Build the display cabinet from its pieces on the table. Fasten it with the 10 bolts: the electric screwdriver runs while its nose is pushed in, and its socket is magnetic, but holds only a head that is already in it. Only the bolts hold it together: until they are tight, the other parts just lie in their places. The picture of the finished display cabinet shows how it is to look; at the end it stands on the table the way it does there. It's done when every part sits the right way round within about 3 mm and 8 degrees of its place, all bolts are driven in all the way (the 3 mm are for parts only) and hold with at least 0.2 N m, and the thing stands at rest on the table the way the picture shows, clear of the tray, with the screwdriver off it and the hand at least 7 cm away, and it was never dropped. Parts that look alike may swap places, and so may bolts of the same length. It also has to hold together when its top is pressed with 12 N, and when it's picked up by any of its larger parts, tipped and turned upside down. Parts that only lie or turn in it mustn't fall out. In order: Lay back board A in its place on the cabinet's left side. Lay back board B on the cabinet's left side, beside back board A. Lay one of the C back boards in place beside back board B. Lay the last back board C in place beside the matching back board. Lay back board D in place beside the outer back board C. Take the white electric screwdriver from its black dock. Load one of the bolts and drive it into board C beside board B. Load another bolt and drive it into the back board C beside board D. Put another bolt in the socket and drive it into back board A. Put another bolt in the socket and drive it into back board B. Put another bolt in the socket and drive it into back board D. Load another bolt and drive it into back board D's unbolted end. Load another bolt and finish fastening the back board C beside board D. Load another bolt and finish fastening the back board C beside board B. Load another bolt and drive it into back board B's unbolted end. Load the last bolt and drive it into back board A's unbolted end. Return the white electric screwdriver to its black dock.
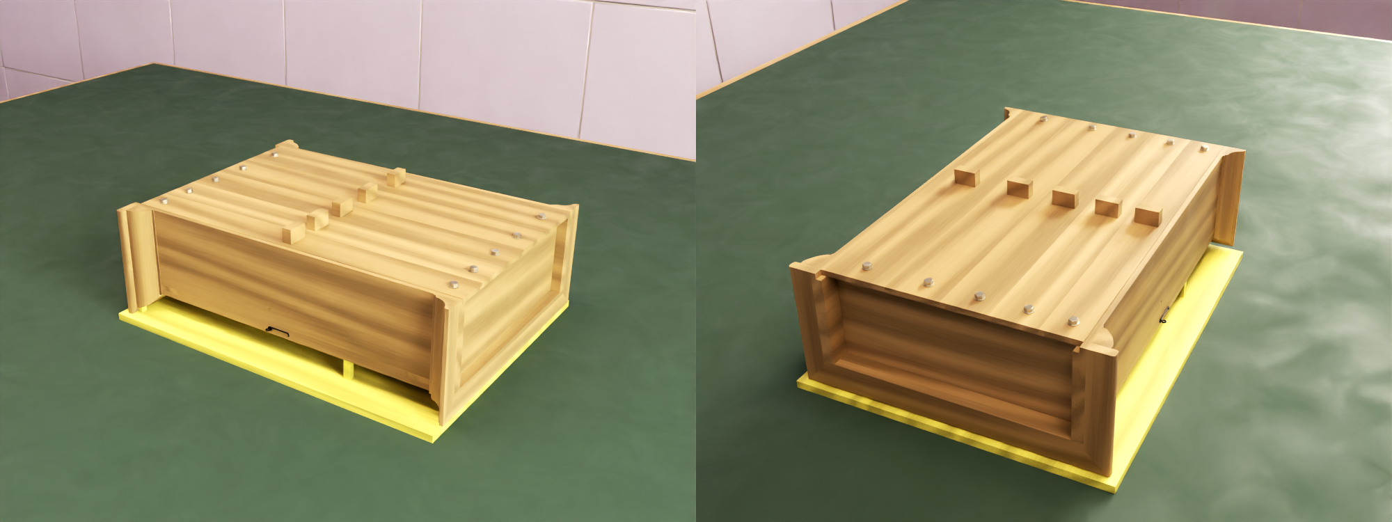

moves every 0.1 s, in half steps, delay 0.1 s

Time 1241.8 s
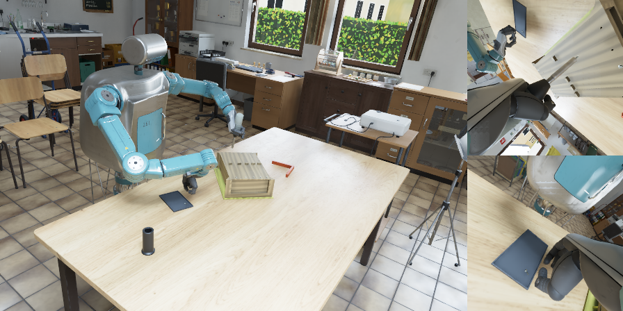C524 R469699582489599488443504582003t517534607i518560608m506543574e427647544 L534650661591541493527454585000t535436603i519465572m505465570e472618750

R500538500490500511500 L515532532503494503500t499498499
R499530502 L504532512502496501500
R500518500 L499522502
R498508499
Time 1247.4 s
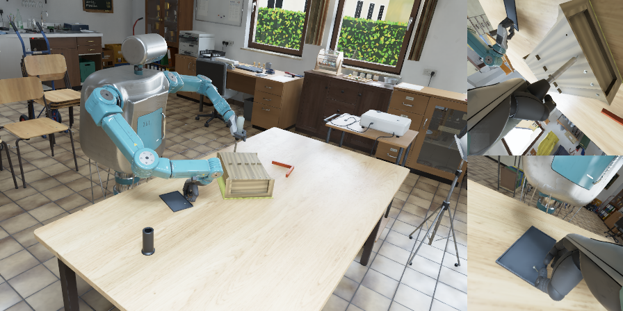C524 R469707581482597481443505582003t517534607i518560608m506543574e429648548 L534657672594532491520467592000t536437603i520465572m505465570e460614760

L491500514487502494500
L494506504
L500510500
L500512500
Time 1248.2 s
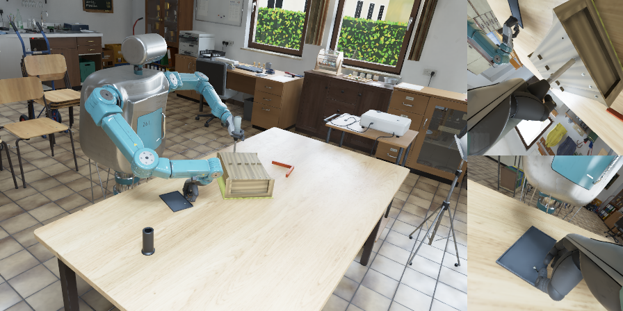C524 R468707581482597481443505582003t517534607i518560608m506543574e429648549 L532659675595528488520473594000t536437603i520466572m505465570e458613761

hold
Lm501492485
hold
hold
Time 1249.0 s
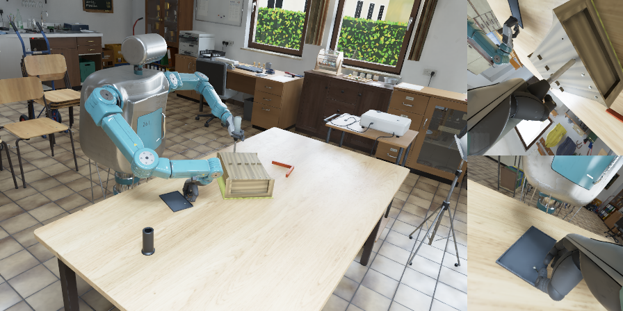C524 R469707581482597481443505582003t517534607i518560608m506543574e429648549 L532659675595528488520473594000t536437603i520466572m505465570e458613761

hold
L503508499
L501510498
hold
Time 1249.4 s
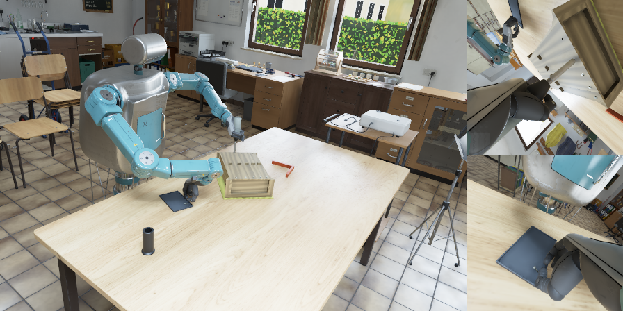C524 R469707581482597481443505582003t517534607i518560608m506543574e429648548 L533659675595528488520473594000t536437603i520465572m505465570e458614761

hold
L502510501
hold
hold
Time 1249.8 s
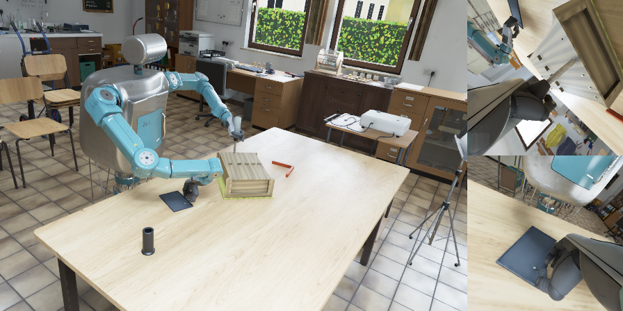C524 R469707581482597481443505582003t517534607i518560608m506543574e429648548 L532659675595528488520473594000t536437603i520466572m505465570e458614761

hold
hold
hold
hold
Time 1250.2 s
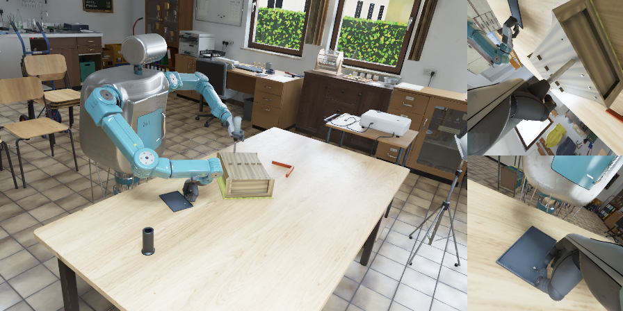C524 R469707581482597481443505582003t517534607i518560608m506543574e429648548 L533659675595528488520473594000t536437603i520465572m505465570e458614761

hold
hold
L500508500
hold
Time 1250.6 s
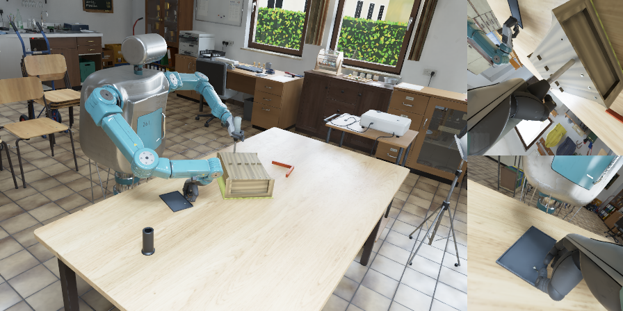C524 R469707581482597481443505582003t517534607i518560608m506543574e429648548 L533659675595528488520473594000t536437603i520465572m505465570e458614761

L500510500
hold
Li501490485
hold
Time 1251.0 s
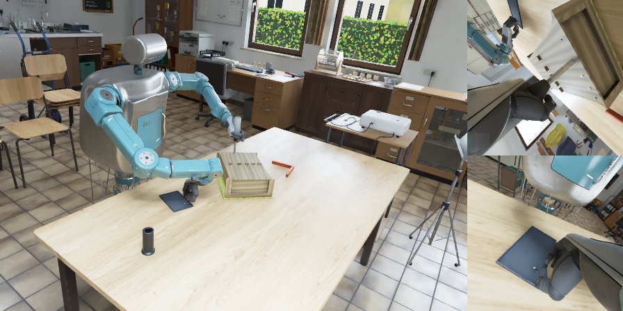C524 R469707581482597481443505582003t517534607i518560608m506543574e429648548 L532659675595528488520473594000t536437603i520466572m505465570e458614761

L503510499
Lt498497499i502490485
hold
Lt497496498
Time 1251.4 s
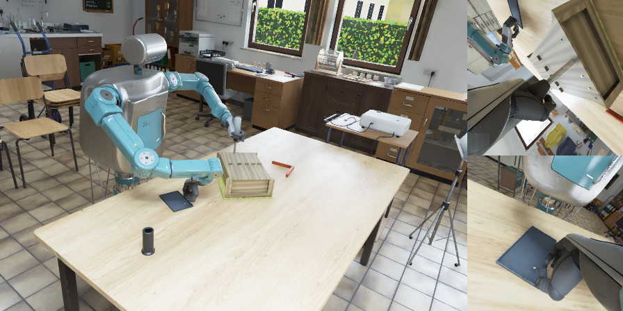C524 R468707581482597481443505582003t517534607i518560608m506543574e429648548 L532660675595528488520474594000t536437603i519465572m505465570e458614761

hold
L502508501t497495497
hold
L501508498t497495497
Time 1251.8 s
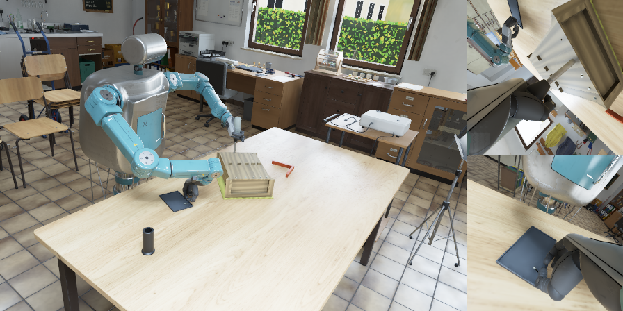C524 R469707581482597481443505582003t517534607i518560608m506543574e429648548 L533660675595528488520474594000t535436603i519466572m505465570e458614761

hold
Lt497494497i503490485
hold
hold
Lt499497499
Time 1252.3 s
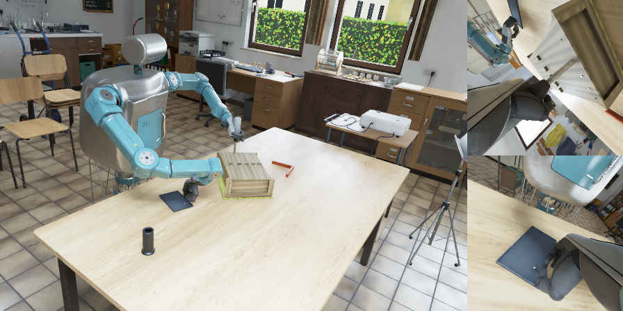C524 R469707581482597481443505582003t517534607i518560608m506543574e429648548 L532660675595528488520473594000t535436603i519465572m505465570e458614761

Lt499498499
L502504501t499498499m501491486
L500498500
L500496500
L500498500
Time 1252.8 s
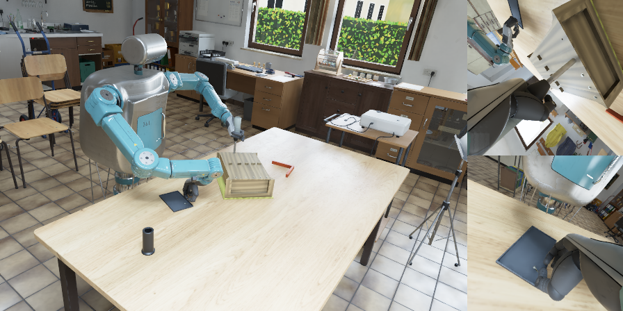C524 R469707581482597481443505582003t517534607i518560608m506543574e429648548 L532659675595528488520473594000t536437603i520465572m506465570e457613761

hold
L501500498
L501494498
L500486500
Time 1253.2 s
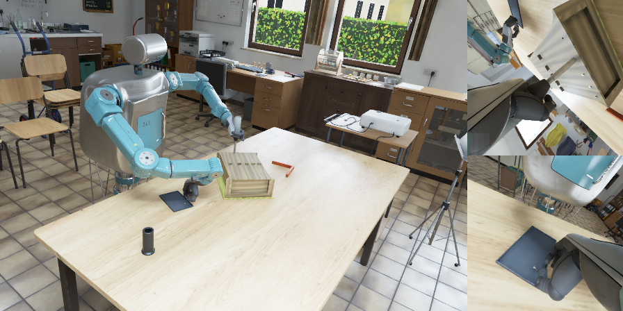C524 R469707581482597481443505582003t517534607i518560608m506543574e429648548 L533659675595528488520473594000t536437603i520465572m506465570e458613761

L500476500
L497472501m501492485
L497482501
L500490500
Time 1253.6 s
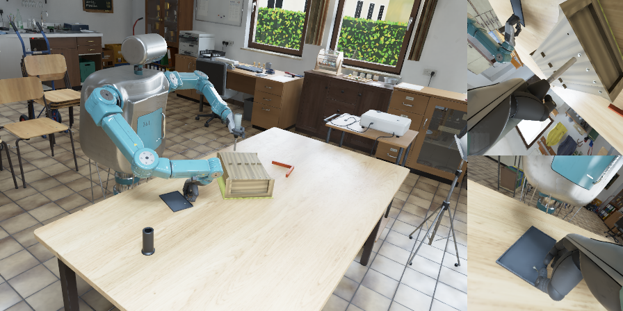C524 R469707581482597481443505582003t517534607i518560608m506543574e429648548 L533654675595527488519473594000t536437603i520465572m506465570e457611762

L500498500
hold
hold
hold
Lm500492485
hold
Li502490485
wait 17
Lm501492484
hold
hold
L498494499
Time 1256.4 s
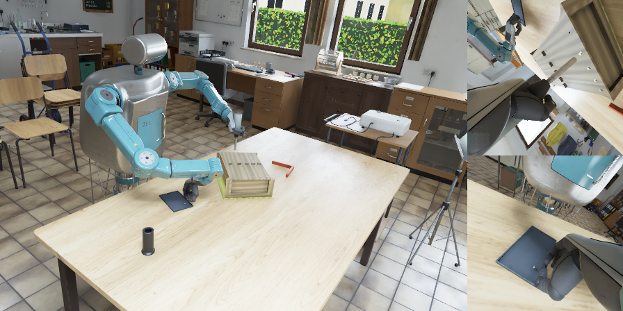C524 R469707581482597481443505582003t517534607i518560608m506543574e429648548 L533654675595527488519473594000t536437603i520465572m506465570e457611762

L496476488
L488462471
L474466443499504502500
L462478422499506502500
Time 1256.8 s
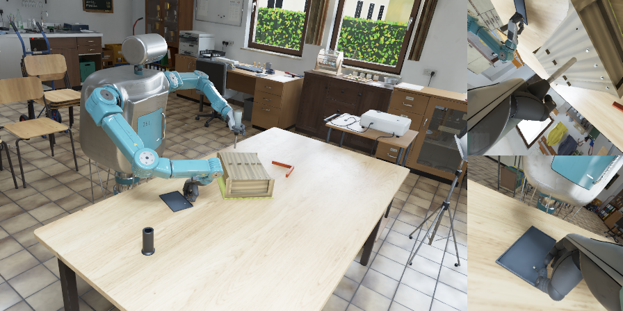C524 R469707581482597481443505582003t517534607i518560608m506543574e429648548 L531648670595527488520473594000t536437603i520465572m506465570e460613760

L459484413499506502500
L458486410499504502500
L458484410499506502500
L458482410499506502500
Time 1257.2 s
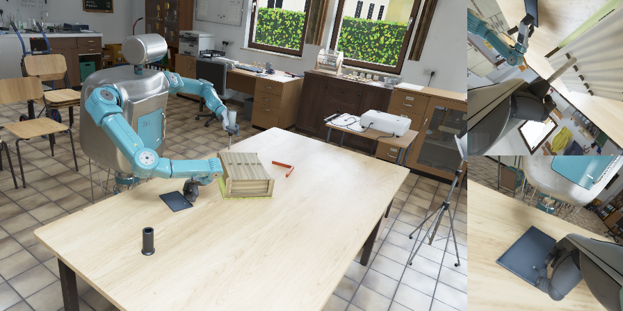C524 R469707581482597481443505582003t517534607i518560608m506543574e429648548 L522645651595528483524474593000t536437603i520465572m506465570e470626749

L459484413501506503500e556546419
L459484413501506503500i501490485
L461482414500506500500
L459482413499506502500
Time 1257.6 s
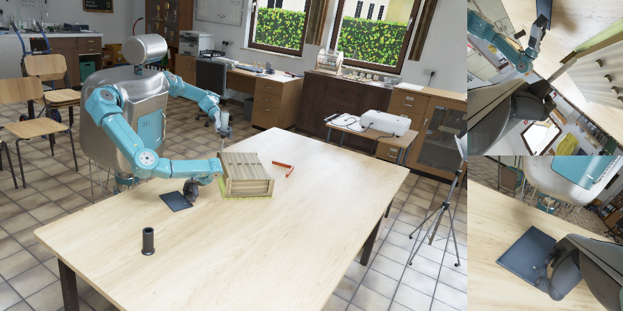C524 R469707581482597481443505582003t517534607i518560608m506543574e429648548 L513642632594528479528473592000t536437603i519465572m506465570e481636730

L458486410499506502500i502490485
L457486408499506502500t498496498
L459486408501506503500
L462484412501506503500t498495497
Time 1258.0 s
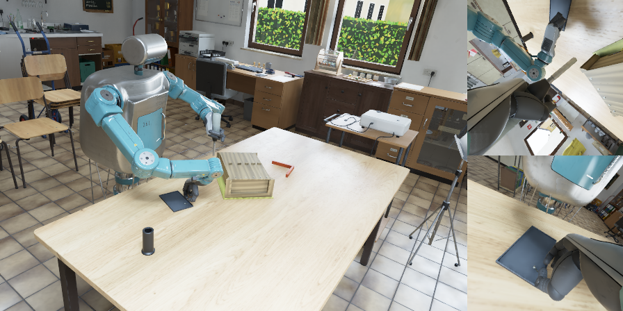C524 R469707581482597481443505582003t517534607i518560608m506543574e429648548 L504639612593528475532473591000t536437603i519465572m506465570e487641706

L469484422
L473488436499504502500t497495497
L479492455t497495497
L486494472499504502500
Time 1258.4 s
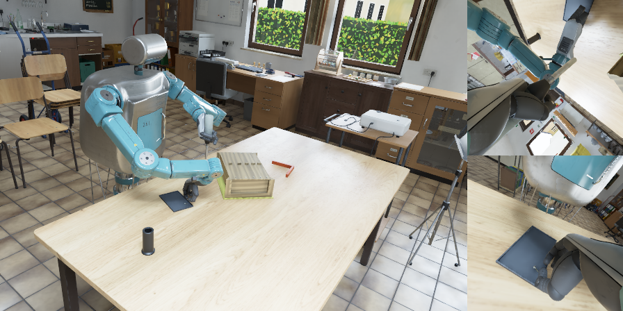C524 R469707581482597481443505582003t517534607i518560608m506543574e429648548 L497636596592529473535473590000t535436602i519465572m506465570e487641690

L494496485t497495497
Lt497494497
hold
L499498502
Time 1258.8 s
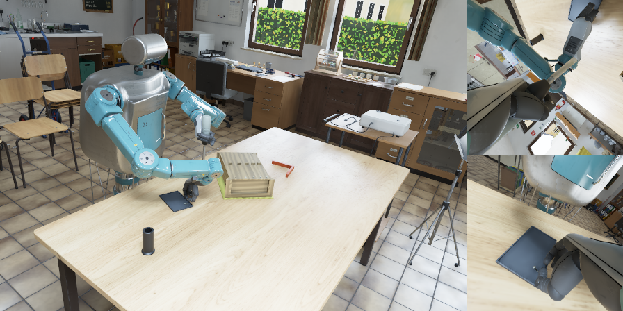C524 R469707581482597481443505582003t517534607i518560608m506543574e429648548 L496636594591529471536473589000t535436602i519465572m506465570e487641688

Lt497494496m500492485
Li503491485
hold
Lt498496498
Lt499498499
Lt499499500
L500498500502500501500
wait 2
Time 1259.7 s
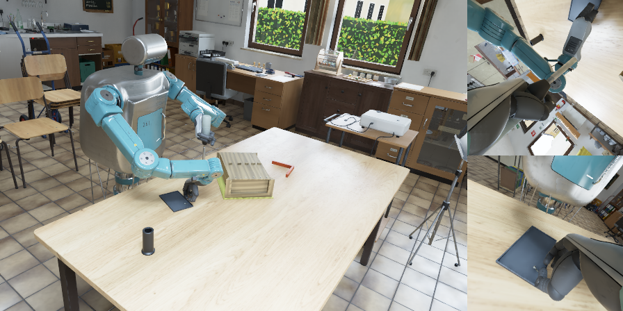C524 R469707581482597481443505582003t517534607i518560608m506543574e429648548 L496636594591529471536473589000t536437603i520465572m505465570e487641688

hold
hold
hold
Lm501492485
hold
Li502491484
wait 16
Li501490484
hold
hold
hold
Lt498497498
Lt498496498
hold
Lt498496498
Lt497495498i502490485
hold
Lt497495497
hold
Li503491484
Lt497494497m500492484
Lt498496498
Lt499498499
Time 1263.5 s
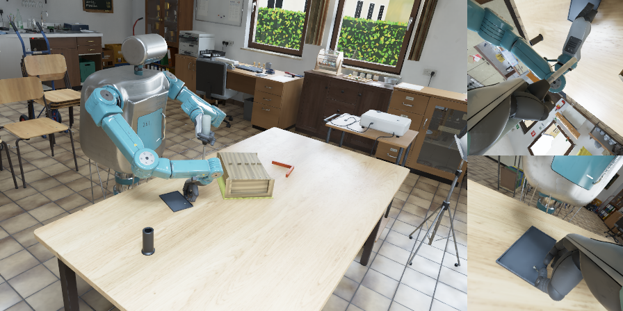C524 R469707581482597481443505582003t517534607i518560608m506543574e429648548 L496636594591529471536473589000t536437603i520465572m505465570e487641688

hold
Lt499498499
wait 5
Lm501492485
hold
hold
hold
R499502497
R497504495 Li502490485
R496506494
R496508494
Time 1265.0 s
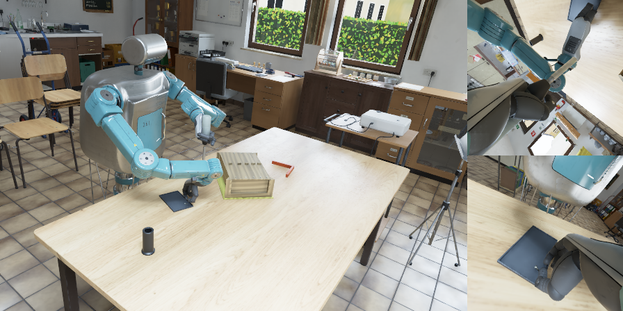C524 R468708581482597481443505582003t517534607i518560608m506543574e429649548 L496636594591529471536473589000t536437603i520465572m506465570e487641688

R496510492
R498510493
R499508497
R500508500 Lm500492485
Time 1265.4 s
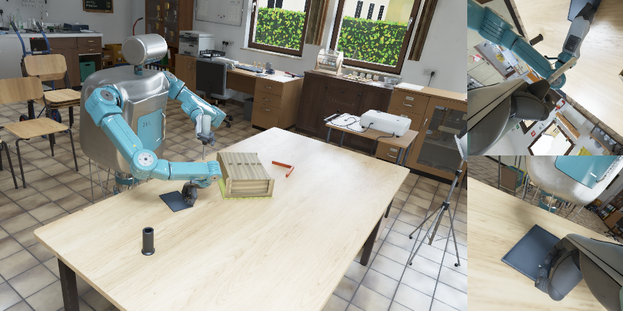C524 R468710579482597482443505582003t517534607i518560608m506543574e428649548 L496636594591529471536473589000t536437603i520465572m506465570e487641688

R500508500
R497506501
R497504501
R500504500 Li501490484
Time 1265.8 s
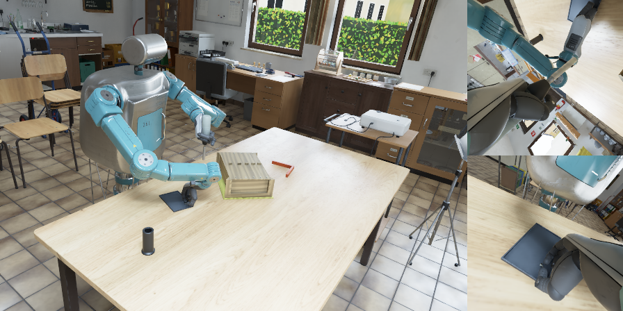C524 R467711580482597481443505582003t517534607i518560608m506543574e428650548 L496636594591529471536473589000t536437603i520465572m505465570e487641688

R500506500
R499506502
R500500500
Lt498497498
Ri499501501 Lt497496498
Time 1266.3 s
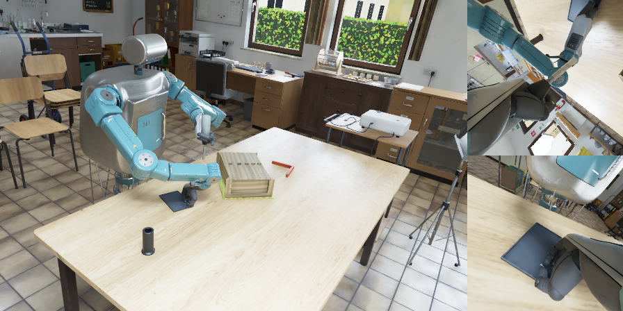C524 R467711580482597482443505582003t517534607i518560608m506543574e428650548 L496636594591529471536473589000t535437603i519465572m505465570e487641688

Lm501492485
Li502490485
Lt498495498
hold
Lt497495497
Rt500502499i500498500
R499502502t500505500i500495500 Lt497494496i503491484
Ri501495500
R498502499t500503500i501495500 Lt498496498
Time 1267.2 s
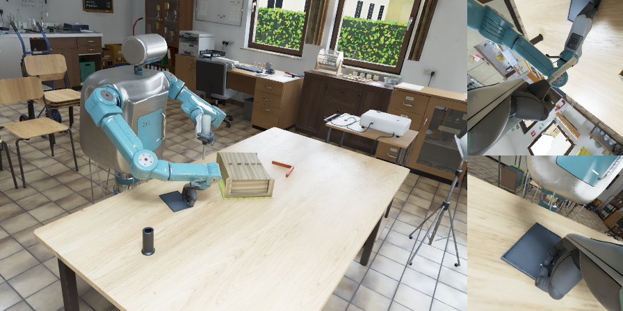C524 R467711580482597482443505582000t518538607i519556608m506543574e428650549 L496636594591529471536473589000t535436602i519465572m505465570e487641688

Ri501495500 Lt499498499
Rt500501500
Rt500503500i500498500 Lt499498499
R500496500t500500499
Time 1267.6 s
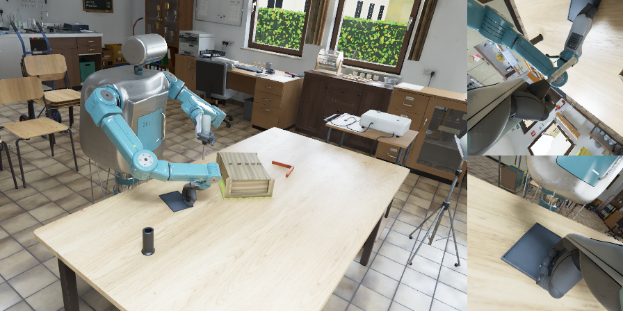C524 R467712580482597482443505582000t518539607i519552608m506543574e428650548 L496636594591529471536473589000t536437603i520465572m506465570e487641688

Rt500502498i500497498m500500498
R500504500m500500497
R500504500m500500497
R500496500m500500497
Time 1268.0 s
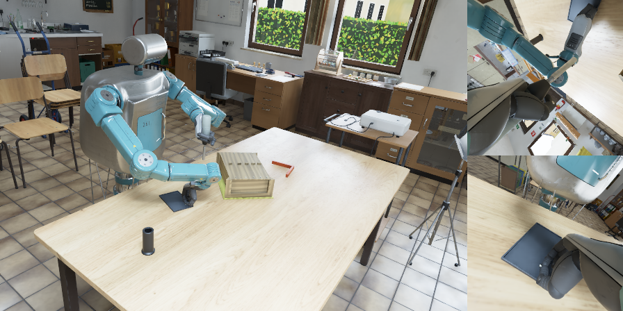C524 R467712580482597481443505582000t517539606i519552608m506543571e428650548 L496636594591529471536473589000t536437603i520465572m506465570e487641688

R500488500m500500497
R500480500m500500497
R501476498m500500497
R499484497
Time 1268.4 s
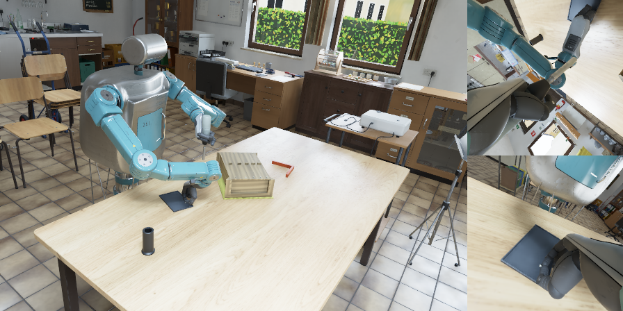C524 R467708579482597481443505582000t517539606i519552608m507544568e428649547 L496636594591529471536473589000t536437603i520465572m506465570e487641688

Li502490485
Rm500501499
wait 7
Li501490485
hold
hold
hold
Lt498497499
Lm500492485
Lt497496498
hold
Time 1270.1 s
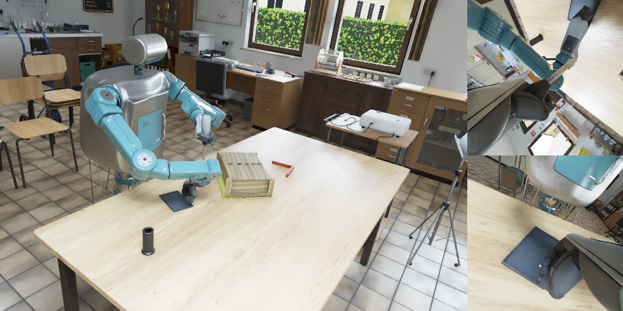C524 R467707579482597481443505582000t517539606i519552608m507544566e427649547 L496636594591529471536473589000t535436602i519465572m505465570e487641688

Lt497495497i502490485
hold
Lt497495497
Lt497495497m501492485
Lt498494497i503491484
Lt499497499
Lt500498499
Lt499498499
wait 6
R499500502500502500500
R498500508501508503500 L497500501
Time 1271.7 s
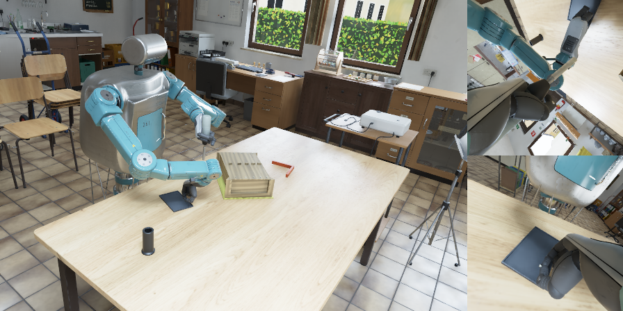C524 R467707580482597482444505582000t517539606i519552608m507544566e427649547 L496636594591529471536473589000t536437603i520465572m506465570e487641688

R496500513503516505500
R496500518504522508500 L498502499
R496500520504524508500 L498500499499502502500
R496500520506524508500 L498500499
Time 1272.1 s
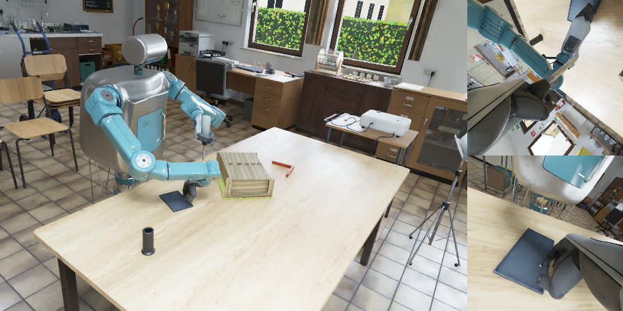C524 R466707583475596487456501590000t517539606i519552608m507544566e426651547 L496636593591529471537473589000t536437603i520465572m506465570e487641688

R496498518506524508500 L500498500502502501500i502490485
R496498518505522510500 L498498499502502501500
R496498518505522510500 L498498499499504502500
R498498518505522510500 L500498500499504502500
